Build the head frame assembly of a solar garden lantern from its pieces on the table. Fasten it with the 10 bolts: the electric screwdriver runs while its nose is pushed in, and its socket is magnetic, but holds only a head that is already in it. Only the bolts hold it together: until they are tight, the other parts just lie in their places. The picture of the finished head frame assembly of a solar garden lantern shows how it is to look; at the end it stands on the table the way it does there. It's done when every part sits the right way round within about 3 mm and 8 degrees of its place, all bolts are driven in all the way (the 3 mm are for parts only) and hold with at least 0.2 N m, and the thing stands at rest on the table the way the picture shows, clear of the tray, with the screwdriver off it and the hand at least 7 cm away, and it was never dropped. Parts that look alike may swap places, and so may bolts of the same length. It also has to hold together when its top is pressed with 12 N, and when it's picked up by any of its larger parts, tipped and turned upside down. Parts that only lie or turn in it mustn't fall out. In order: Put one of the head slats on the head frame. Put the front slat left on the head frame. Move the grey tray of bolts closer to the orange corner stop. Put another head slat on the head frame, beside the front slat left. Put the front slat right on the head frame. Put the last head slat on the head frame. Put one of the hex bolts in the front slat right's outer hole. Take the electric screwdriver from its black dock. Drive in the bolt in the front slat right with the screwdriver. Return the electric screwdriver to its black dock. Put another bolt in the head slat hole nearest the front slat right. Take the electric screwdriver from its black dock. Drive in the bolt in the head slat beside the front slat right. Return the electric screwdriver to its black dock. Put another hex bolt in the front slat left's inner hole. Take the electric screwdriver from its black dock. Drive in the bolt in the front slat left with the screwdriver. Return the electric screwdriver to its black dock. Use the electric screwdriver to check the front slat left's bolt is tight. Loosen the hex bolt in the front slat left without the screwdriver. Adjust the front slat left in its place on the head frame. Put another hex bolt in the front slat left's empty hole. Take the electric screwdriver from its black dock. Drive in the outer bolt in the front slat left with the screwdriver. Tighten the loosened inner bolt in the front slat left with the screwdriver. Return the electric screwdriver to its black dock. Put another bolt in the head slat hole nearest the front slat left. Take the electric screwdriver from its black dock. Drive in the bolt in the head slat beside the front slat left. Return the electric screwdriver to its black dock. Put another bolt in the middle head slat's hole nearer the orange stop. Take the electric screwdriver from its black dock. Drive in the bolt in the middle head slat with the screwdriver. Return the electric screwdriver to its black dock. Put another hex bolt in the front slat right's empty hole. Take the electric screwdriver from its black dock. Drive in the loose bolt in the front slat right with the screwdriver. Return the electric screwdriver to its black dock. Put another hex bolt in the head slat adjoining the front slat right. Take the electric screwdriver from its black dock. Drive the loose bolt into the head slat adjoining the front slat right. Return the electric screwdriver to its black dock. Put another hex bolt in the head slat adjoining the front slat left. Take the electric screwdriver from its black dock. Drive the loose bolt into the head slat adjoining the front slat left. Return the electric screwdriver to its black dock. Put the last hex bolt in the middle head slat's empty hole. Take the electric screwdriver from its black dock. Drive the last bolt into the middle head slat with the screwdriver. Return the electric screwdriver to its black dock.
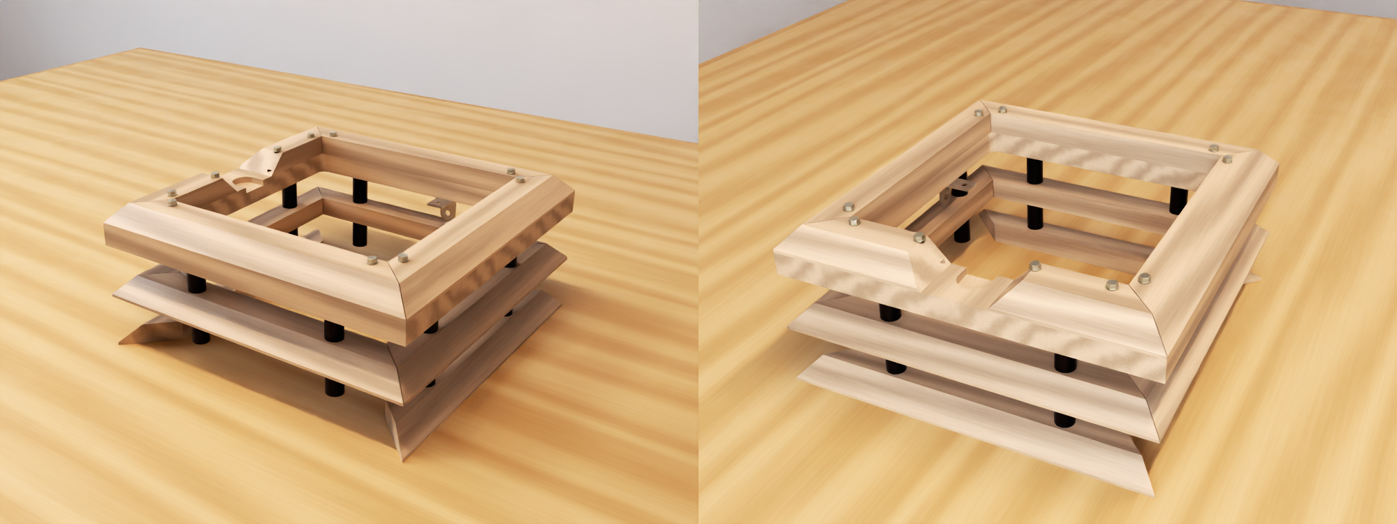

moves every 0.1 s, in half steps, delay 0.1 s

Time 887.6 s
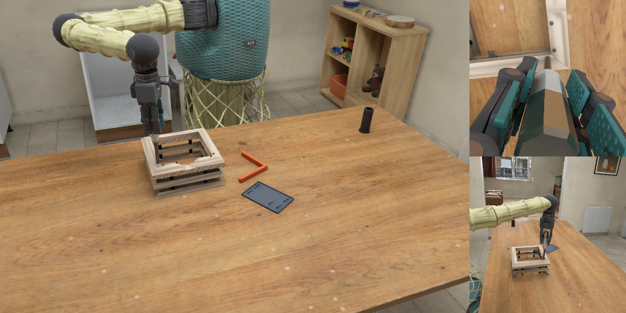C533 R441645512502600502495502400031e358599598

hold
hold
hold
hold
hold
